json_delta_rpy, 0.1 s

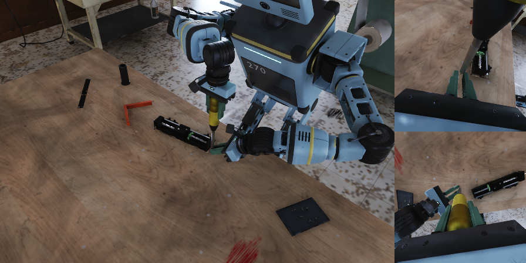R 512 60 266, 0 0 -100, 5 -100 0, 35. L 514 73 96, 20 -76 -61, -97 -26 0, 11. Base. Camera 1092 535 879, -53 -50 -68, -70 72 1

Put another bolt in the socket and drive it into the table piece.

{"right": {"position": {"x": -0.3, "y": -1.1, "z": 0.3}, "grip": 0.23}, "left": {"position": {"x": -2.3, "y": 9.9, "z": 0.2}, "rotation": {"roll": 1.2, "pitch": 0.2, "yaw": -0.3}}}
